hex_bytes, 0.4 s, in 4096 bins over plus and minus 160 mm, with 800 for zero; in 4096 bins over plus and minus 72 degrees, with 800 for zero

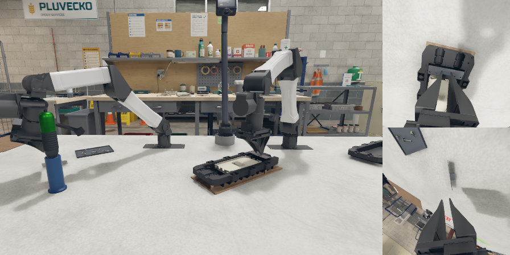R -515 233 696, -49 81 32, 38 53 -76, 15. L 251 251 722, -1 100 -1, 56 0 -83, 17. Camera 312, 0 22 98, 100 0 0

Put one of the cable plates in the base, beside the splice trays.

800800800800800800CE67D780780A7FA7EB803CFD
